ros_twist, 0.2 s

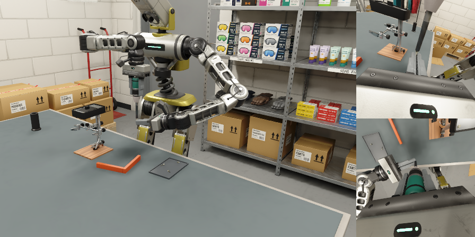R 382 80 269, 1 -1 -100, 0 -100 1, 34. L 382 91 135, 8 -98 -18, -100 -8 1, 2. Base. Camera 1419 835 595, -83 -44 -33, -48 88 2

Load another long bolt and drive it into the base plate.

right_twist: {linear: {x: 0.005, y: -0.002, z: -0.012}, angular: {x: 0.00, y: 0.00, z: 0.00}}
right_gripper: {position: 0.000}
left_twist: {linear: {x: 0.000, y: 0.000, z: 0.000}, angular: {x: 0.00, y: 0.00, z: 0.00}}
left_gripper: {position: 0.000}
cmd_vel: {linear: {x: 0.000, y: 0.000}, angular: {z: 0.00}}
